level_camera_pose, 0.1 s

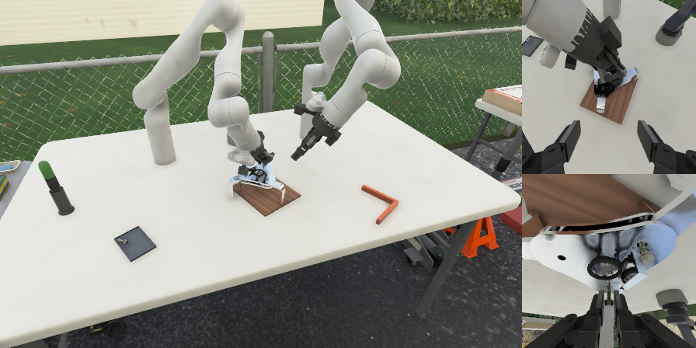R -1 563 883, 27 81 53, -89 -1 46, 13. L 120 464 789, -49 84 25, 46 0 89, 76. Camera 679, 0 58 82, 100 0 0
R500641471527581553411499546013 L530616447451584525546500589076

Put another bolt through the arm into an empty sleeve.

R500641471527581553411500546000
